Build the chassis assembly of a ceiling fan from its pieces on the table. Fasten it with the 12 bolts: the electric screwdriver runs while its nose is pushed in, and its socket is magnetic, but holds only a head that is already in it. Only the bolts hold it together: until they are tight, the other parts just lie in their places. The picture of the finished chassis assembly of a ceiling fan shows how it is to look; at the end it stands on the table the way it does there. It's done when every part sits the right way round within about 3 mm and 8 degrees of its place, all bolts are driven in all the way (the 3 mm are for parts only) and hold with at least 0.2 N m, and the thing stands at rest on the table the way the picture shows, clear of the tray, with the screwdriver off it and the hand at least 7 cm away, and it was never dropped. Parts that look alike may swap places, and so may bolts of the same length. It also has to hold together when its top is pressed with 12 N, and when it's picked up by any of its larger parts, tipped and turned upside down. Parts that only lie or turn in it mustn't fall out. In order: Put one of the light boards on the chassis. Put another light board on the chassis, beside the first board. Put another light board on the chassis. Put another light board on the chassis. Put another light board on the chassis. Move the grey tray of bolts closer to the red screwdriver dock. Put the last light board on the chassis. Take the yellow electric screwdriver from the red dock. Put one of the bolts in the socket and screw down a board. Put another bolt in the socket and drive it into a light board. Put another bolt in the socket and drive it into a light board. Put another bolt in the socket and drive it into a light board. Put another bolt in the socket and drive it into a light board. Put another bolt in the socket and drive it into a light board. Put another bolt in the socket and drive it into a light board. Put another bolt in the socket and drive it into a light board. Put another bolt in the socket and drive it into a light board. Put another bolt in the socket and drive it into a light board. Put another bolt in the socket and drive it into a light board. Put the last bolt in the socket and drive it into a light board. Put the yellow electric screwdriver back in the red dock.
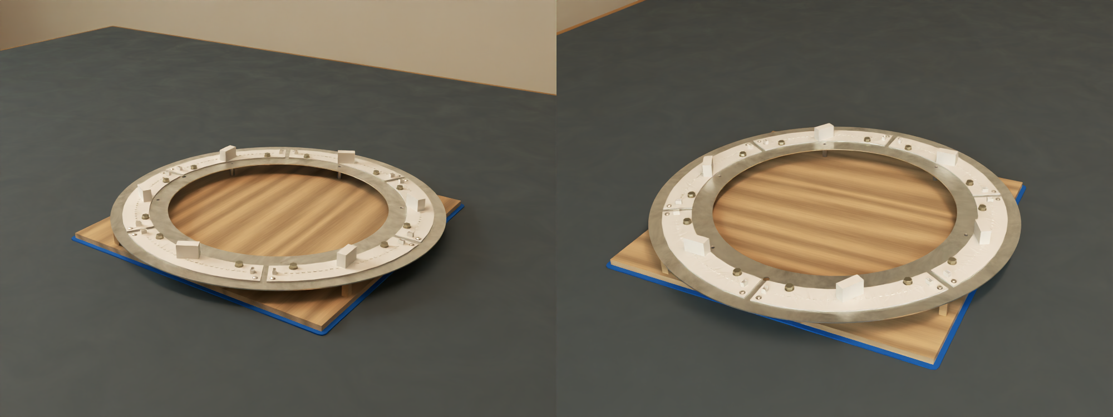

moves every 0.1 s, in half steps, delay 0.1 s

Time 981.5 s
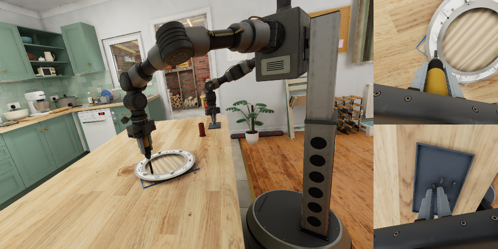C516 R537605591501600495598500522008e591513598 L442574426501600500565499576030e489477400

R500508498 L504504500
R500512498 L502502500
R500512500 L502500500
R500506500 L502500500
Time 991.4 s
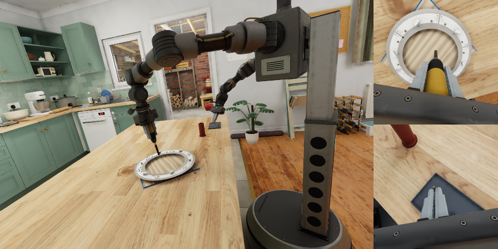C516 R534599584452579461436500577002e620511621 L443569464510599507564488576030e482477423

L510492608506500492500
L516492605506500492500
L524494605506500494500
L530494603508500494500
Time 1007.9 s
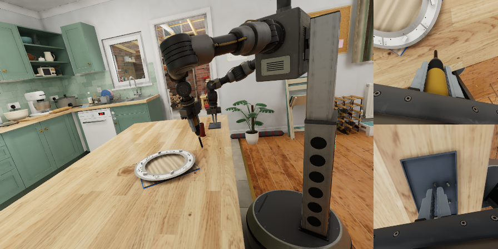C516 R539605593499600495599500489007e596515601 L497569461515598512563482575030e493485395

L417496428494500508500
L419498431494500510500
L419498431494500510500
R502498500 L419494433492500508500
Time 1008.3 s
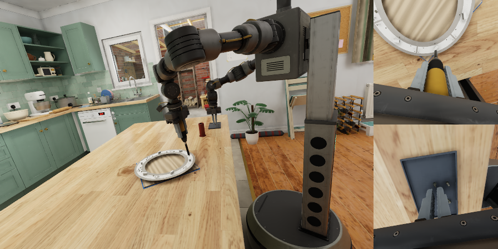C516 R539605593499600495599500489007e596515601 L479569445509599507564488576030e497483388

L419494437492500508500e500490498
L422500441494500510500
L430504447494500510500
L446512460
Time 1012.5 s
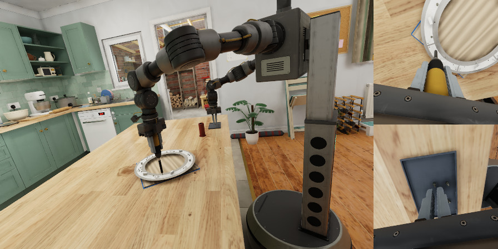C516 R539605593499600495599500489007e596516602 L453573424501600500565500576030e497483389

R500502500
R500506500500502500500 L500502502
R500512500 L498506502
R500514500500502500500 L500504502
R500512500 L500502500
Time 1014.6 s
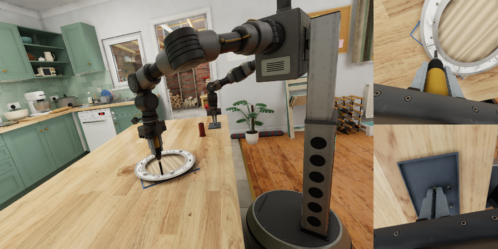C516 R539608594499600495599500487005e595517600 L453575424501600500565500576030e496484389

hold
hold
hold
hold
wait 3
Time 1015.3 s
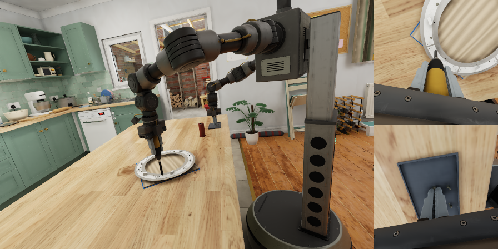C516 R539608594499600495599500487002e595517600 L453575424501600500565500576030e496483389

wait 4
R502498500 L502500500
R500492500 L502504500
R498484498498488504500 L500506502
R498480496496472508500 L500506502
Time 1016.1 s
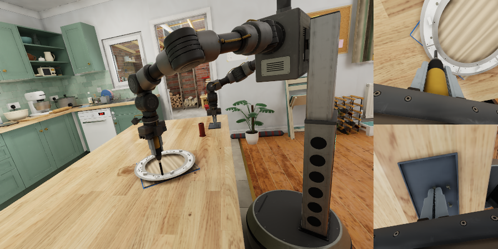C516 R539607594499600495599500489002e596517601 L453576424500600500564500576030e496484389

R498484494495454514500 L500506502
R494488490493436520500 L500506500500500500500
R495490488495424524500
R492492490497420528500e533486531 L500506500
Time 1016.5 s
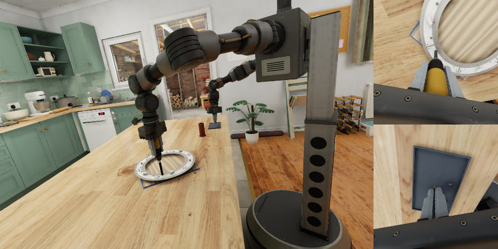C516 R538603592491599489595512528002e600515606 L453577425500600500564500576030e496484390

R493494488499420530500
R493494488501420532500 L498506502
R493494488505422534500
R493492488507422536500 L498506502
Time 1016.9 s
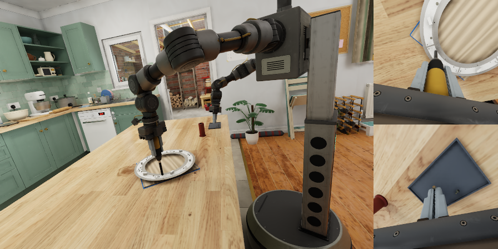C516 R536602589476595479551531580002e608512614 L453577425501600500564500577030e495483391

R495494488510422538500
R495494488512424541500
R493492488514426543500 L498506500
R492492490516428543500
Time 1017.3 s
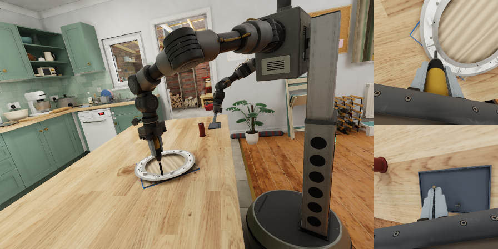C516 R535601586465589471496530595002e613511617 L453577425501600499564500577030e495484391

R494494492518432543500 L500508500
R494496490520438543500
R496496492517452535500
R496496494511468522500
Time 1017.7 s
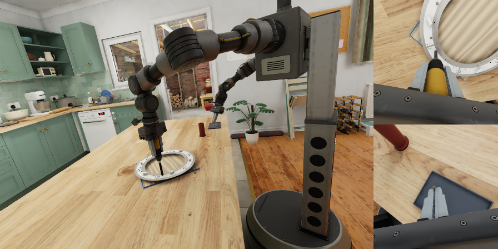C516 R534599584454580462442505581002e619511621 L453577425501600500564500577030e495484390

R496498498505484512500
L500508500
hold
L498508500
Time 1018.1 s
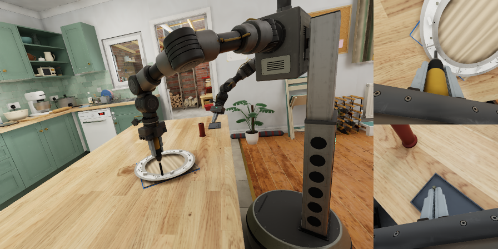C516 R534599584452579461436499577002e619511621 L453577425501600500564500577030e496484390

hold
hold
hold
L498506498
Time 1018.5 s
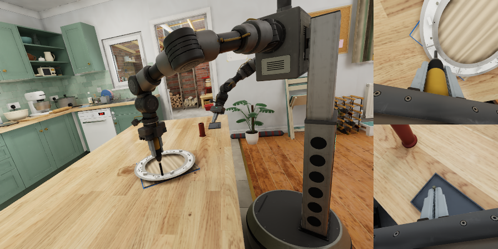C516 R534599584452579461436500577002e619511621 L453577425501600500564500577030e495484391

hold
hold
L500508500
hold
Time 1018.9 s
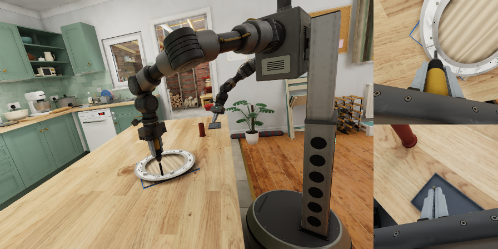C516 R534599584452579461436500577002e619511621 L453578424501600500564499577030e495484391

hold
hold
hold
hold
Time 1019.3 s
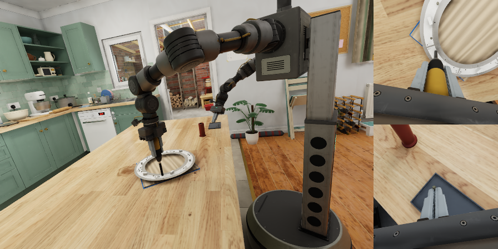C516 R534599584452579461436500577002e619511621 L453578424501600500564500577030e496484390

hold
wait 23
L498502500
L500496500
L502486502
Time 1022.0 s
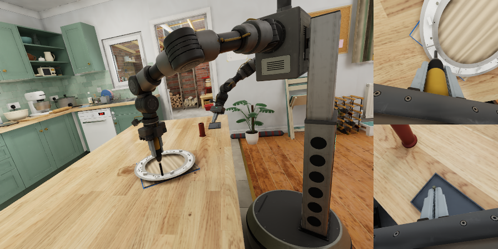C516 R534599584452579461436500577002e619511621 L453577424501600500564500577030e496484390

L506474504
L519464515502500498500
L541466530502500496500
R502500500 L560478543504500494500
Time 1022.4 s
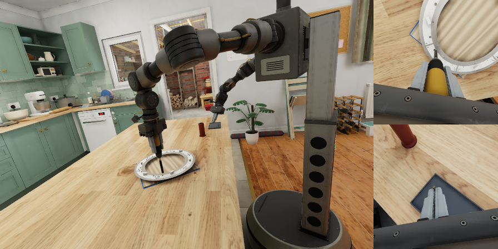C516 R533599584453579461436500577002e619511621 L455573426501600500564499576030e497482389

L576488555506500492500
L584496562506500492500
L583498566506500492500
L581496567506500490500
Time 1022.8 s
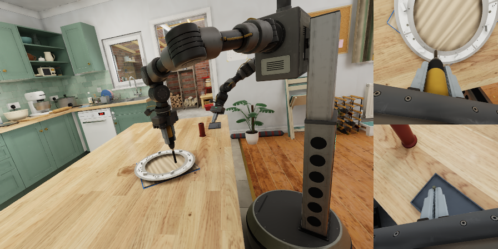C516 R534599584453579461436500577002e619511621 L470570437505600504564494576030e498482387

L581494567508500490500
L581498571508500490500
L579500575506500490500
L577498583506500490500e472510547
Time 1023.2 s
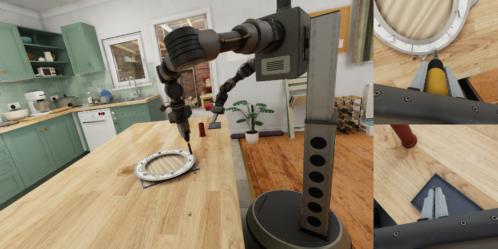C516 R534599584452579461436500577002e619511621 L487569451511599509564486576030e496483390

L572494587508500490500
L568492591510500490500
L566494589510500488500
L558496590510500488500
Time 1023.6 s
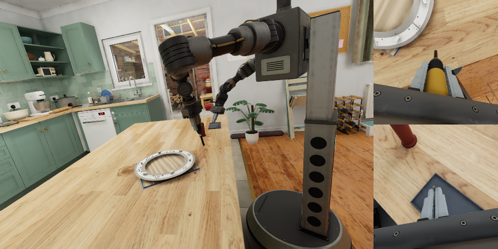C516 R534599584452579461436500577002e619511621 L502569470517597515562478575030e490486402

L548500592508500488500e475518575
L538500596508500488500
L534496601508500490500
L532494603508500492500
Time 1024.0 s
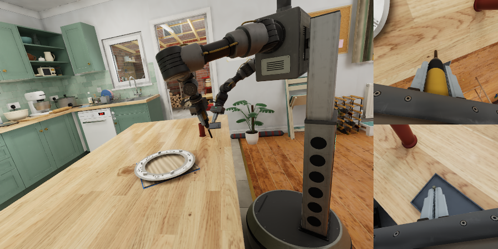C516 R534599584452579461436500577002e619511621 L513569490526594521560467573030e484491418

L528494603506500492500
L522496603506500492500e492512588
L514496601508500492500
L506496600508500492500
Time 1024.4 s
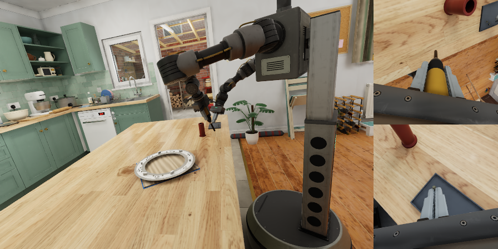C516 R534599584452579461436500577002e619511621 L519568513532591525558460571030e482495437

L502496604506500492500
L500494602506500494500
L500490604508500494500
L496492604508500494500
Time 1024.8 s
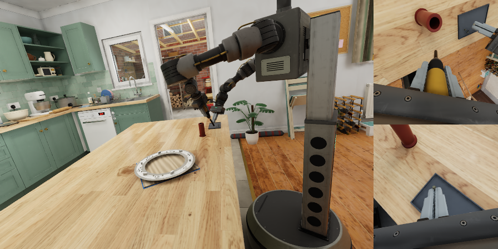C516 R534599584452579461436500577002e619511621 L520568535537588529555454569030e483497456

L492496608508498494500
L492500602506498494500
L494502596506500494500
L497506578506500494500
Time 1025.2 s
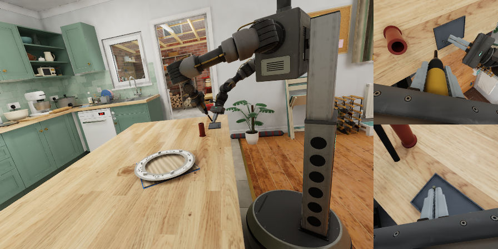C516 R534599584452579461436500577002e619511621 L519567558541584534553447567030e488498474

L500514556
L503518530
L505516512
L504508502
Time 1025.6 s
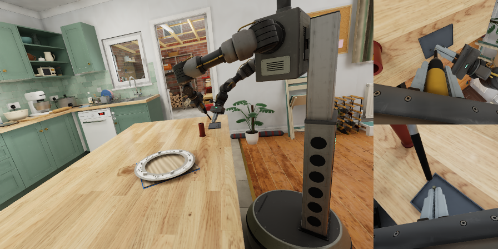C516 R534599584452579461436500577002e619511621 L519570571544582536551444565030e494499486

hold
hold
hold
hold
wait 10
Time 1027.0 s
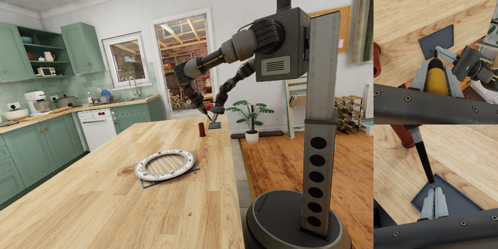C516 R534599584452579461436500577002e619511621 L519571572543582536551444565030e494500487

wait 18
L500500500
L502504502
L504508502502500498500
L506510504
L506510504
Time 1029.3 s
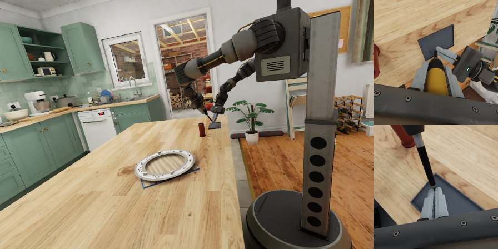C516 R534599584452579461436500577002e619511621 L520573573544582537551443565030e495501487

L504506502
L502504500
L504504500
L504506502
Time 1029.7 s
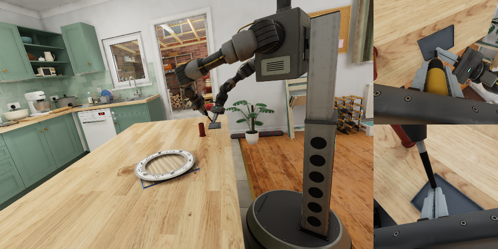C516 R534599584453579461436500577002e619511621 L520574573544582537551443565030e495502487

L506506504
R498494498 L506506504
L508508504
L506510504
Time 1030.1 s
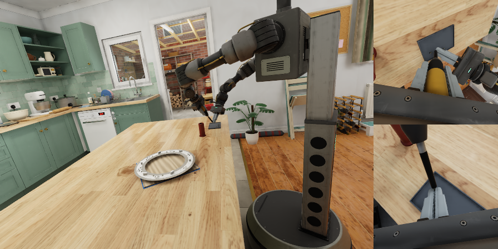C516 R534600584453580462436500577002e619511621 L521575574544582537551443565030e496502488

L506508502
hold
hold
L504504500
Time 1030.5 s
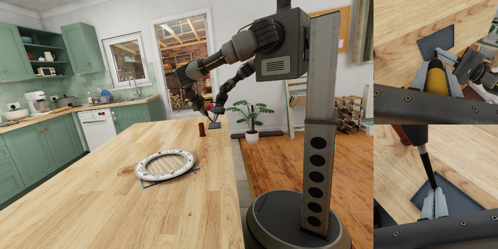C516 R534600584453580462436500577001e619511621 L521576574544582537551443565030e496503488

L504500500
L502498500
L502500500500500500500
hold
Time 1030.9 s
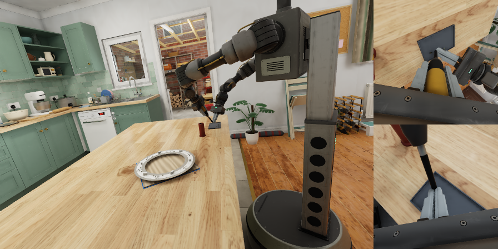C516 R534600584453580462436500577002e619511621 L521576573544582537551444565030e496503488

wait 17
L502498500
R496496496500500502514 L500496498
R496496498500500502511
hold
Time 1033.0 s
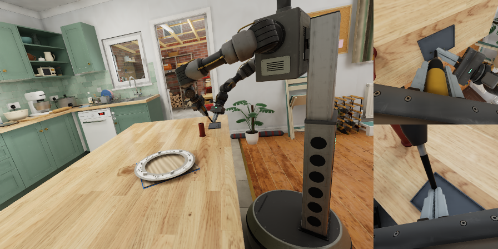C516 R534599584452579462436499577011e619511621 L521575573544582537551444565030e496502488

hold
hold
hold
R502500498500498500500
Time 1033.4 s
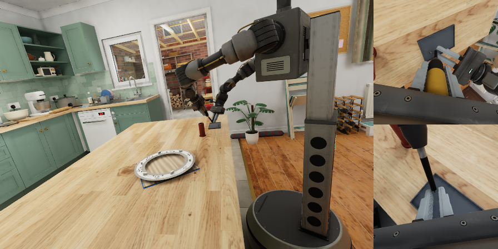C516 R534599584452579461436499577013e619511621 L521576573544582537551444565030e496502488

R504502500508492498500 L498492496
R508504502518486497500 L497488488
R512508502530472495500 L499482470498500502500
R516510503540460492500 L504482450496500504500
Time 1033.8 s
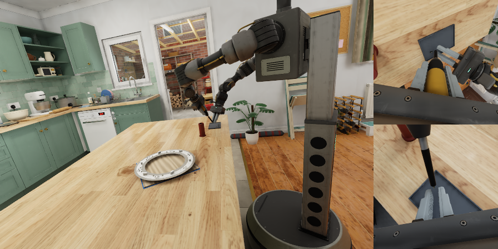C516 R535600585457583465430493571013e618509621 L521574572544582536551444565030e495502487

R518510505545454488500 L511486424496500506500e469490439
R518510507545450484500 L518494405494500508500
R520510507545446480500 L514498393492500508500
R520510507541446478500 L506502392492500508500
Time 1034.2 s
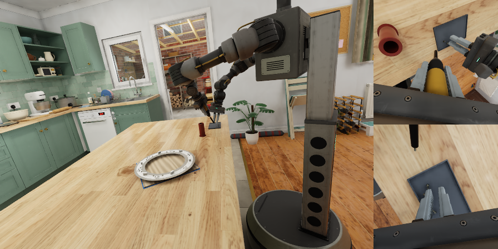C516 R539602586475595482409483537013e605500616 L523572554538586533554450568030e489500474

R520508507535446477500 L494500394492502508500
R518508505531450477500 L482496393492502508500
R514506505523462481500 L472494393492500508500
R510502502515476487496 L468494397492500510500
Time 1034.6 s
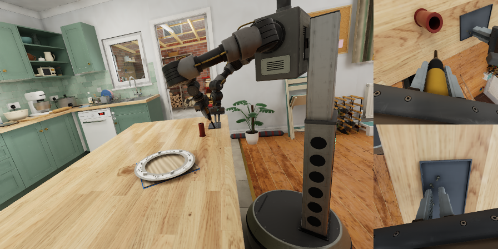C516 R542604587495600501400495496013e590494605 L521572531533590528557457570030e484499456

R504500502506488492500 L464492398492500510500
L460490402492500508500
L458494404492500508500e497470422
Re496496498 L458498402490502510500
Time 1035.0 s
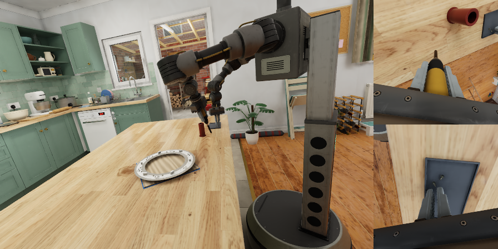C516 R543605587499600505401500488007e586493600 L513570509526594523559465573030e482495437

L458500402492500510500
L456502404492500510500
L456502402492500510500
L454496404492500510500
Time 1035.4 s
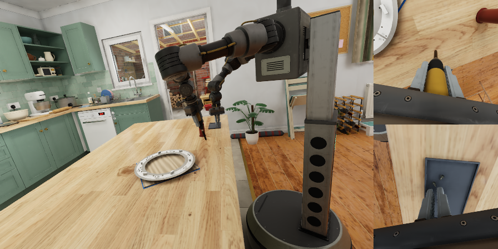C516 R543605587499600505401500488007e586493600 L502571485519597516562476575030e484489416

R502500500 L454494404492500510500
L454494402492500510500
L448494402492500510500
L444494404492500510500
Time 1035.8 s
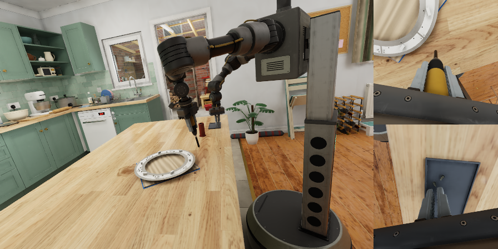C516 R543605587499600505401500488007e586493600 L492570463512599510563485576030e490485399

L442492404492500510500
L446492406492500510500
L448494406492500510500
L452500412492500510500
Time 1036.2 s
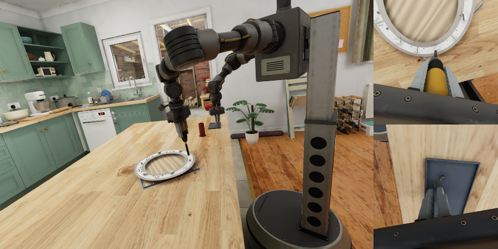C516 R543605587499600505401500488007e586493600 L479569442505600504564494576030e498482387

L463510432492500508500
L474518455494500506500
L485520477
L494518492500500502500
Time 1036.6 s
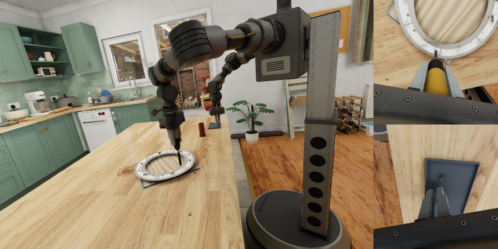C516 R543605587499600505401500488007e586493600 L473572432501600500564499577030e501481383

L498510500500500502500
hold
hold
L502498500
hold
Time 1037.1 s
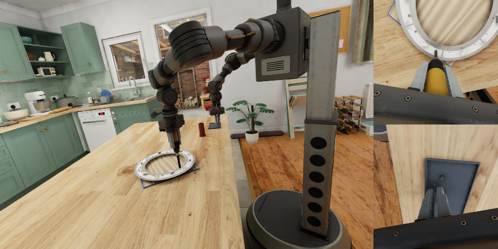C516 R543605587499600505401500488007e586493600 L473574431500600500564500577030e501482383

hold
hold
hold
hold
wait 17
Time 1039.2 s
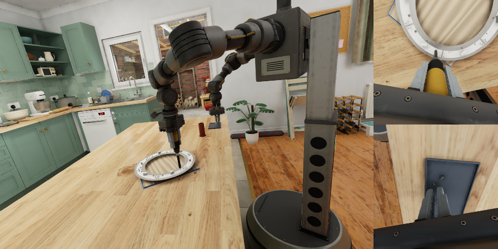C516 R543605587499600505401500488007e586493600 L473574431500600500564500577030e501482383

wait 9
R500500500
R500504500500498500500 L500500504
R498510498500494500500 L500502506
R498512498 L500502504
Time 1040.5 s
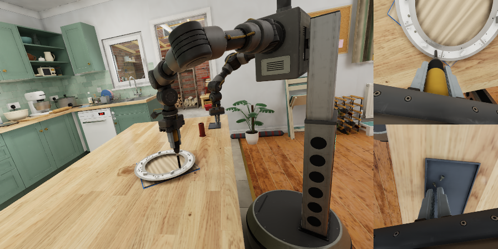C516 R543605587499600505401500487007e586493600 L473574432500600500564500577030e500482383

R500512500500496500500 L500502502
R500510500 L500502502
hold
hold
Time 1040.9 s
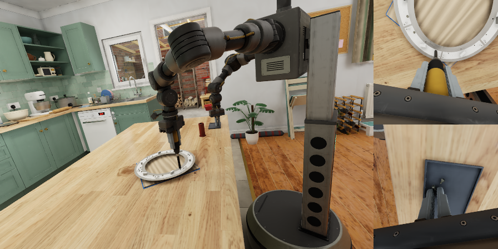C516 R543608587499600505401500485007e585495599 L473575432501600500564500576030e500483384

R500500502500500500503
R500500502500500500503 L500498502
R500500500500500500503 L502500504
R502500500500498500497 L500500502
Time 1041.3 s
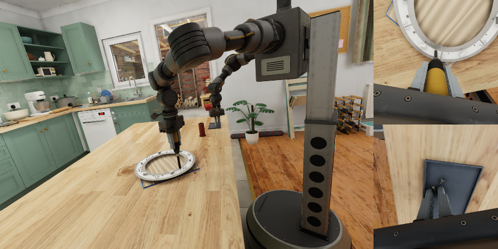C516 R543608587499600505401500485010e585495599 L473575432501600500564500577030e500483384

R502500498500496500500
R502500498500492500500
R500500498500490500500
R500500498500492500500 L500500502
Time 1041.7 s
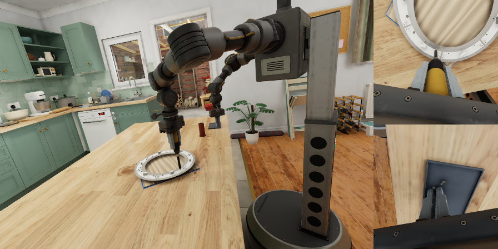C516 R543608587499600505402500480005e585495599 L473576432501600500564500577030e500483384

R500500498500494500500
R502500498500496500500
hold
hold
